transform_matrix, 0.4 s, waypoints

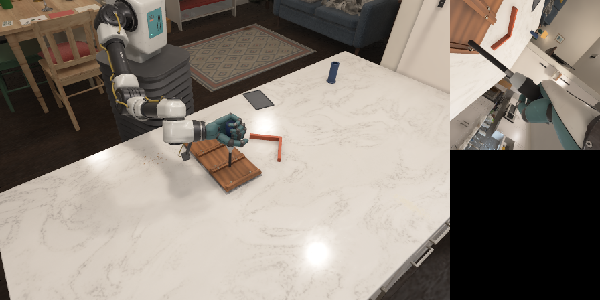R 735 -312 223, 99 12 -10, -12 99 -6, 0, tips 35 62 104, 20 36 70, 6 35 70, -9 31 65, -23 35 56. Base. Camera 1077 -949 832, -42 62 -67, 83 55 -1
matrix: -0.090 -0.123 0.988 0.735 -0.069 0.991 0.117 -0.312 -0.994 -0.058 -0.098 0.223; gripper: 0.000; thumb: 0.035 0.062 0.104; index: 0.020 0.036 0.070; middle: 0.006 0.035 0.070; ring: -0.009 0.031 0.065; little: -0.023 0.035 0.056
base: 0.000 0.000 0.000

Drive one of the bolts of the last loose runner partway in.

matrix: -0.095 -0.123 0.988 0.738 -0.069 0.991 0.117 -0.316 -0.993 -0.057 -0.102 0.219; thumb: 0.034 0.064 0.102; index: 0.019 0.045 0.054; middle: 0.004 0.043 0.056; ring: -0.010 0.042 0.054; little: -0.015 0.047 0.053
